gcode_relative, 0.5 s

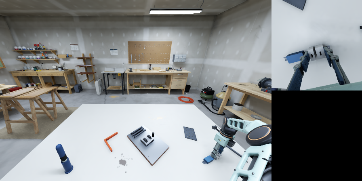R 461 -465 39, -1 -1 -100, 34 -94 0, 50. Base. Camera 13 135 718, 93 0 -37, 0 -100 0

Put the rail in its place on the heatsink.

G91 G1 X0.0 Y0.0 Z0.0 A0.1 B0.0 C0.0 S40.0
